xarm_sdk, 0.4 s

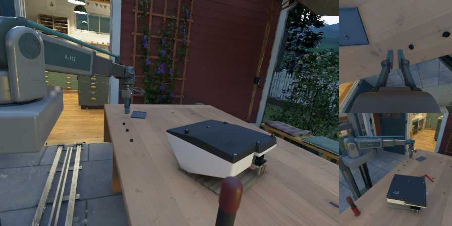R 440 593 829, 5 -1 -100, -32 -95 0, 11. Base. Camera 261 -583 1163, 35 90 -26, 94 -33 10
arm.set_servo_cartesian([439.5, 593.4, 829.4, -179.9, -2.7, -18.5])
arm.set_gripper_position(100)
base.move(0.0, 0.0, 0.0)

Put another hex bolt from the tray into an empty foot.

arm.set_servo_cartesian([449.7, 637.6, 832.3, -179.8, -20.5, -10.6])
